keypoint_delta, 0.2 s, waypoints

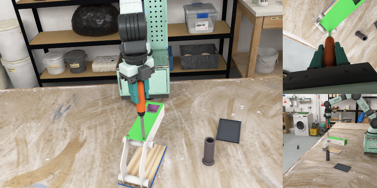R -40 459 710, 1 100 0, 79 -1 61, 29. Camera 1579, -4 54 84, 100 8 0

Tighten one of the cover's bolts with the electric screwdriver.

R500500499523500517477500481
